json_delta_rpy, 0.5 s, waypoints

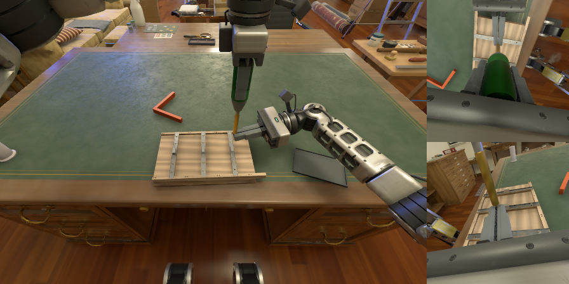R 445 -68 102, -17 97 -16, 98 17 -1, 2. L 443 -56 255, 1 -1 -100, -100 2 -1, 37. Base. Head 0 50. Camera 117 0 464, 64 0 -77, 0 -100 0

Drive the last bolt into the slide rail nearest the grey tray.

{"right": {"position": {"x": 0.0, "y": 0.1, "z": 0.5}, "rotation": {"roll": 0.1, "pitch": 0.0, "yaw": 0.0}, "grip": 0.00}, "left": {"position": {"x": 0.2, "y": -0.5, "z": -0.5}, "rotation": {"roll": 0.1, "pitch": -0.1, "yaw": 22.0}, "grip": 0.00}}
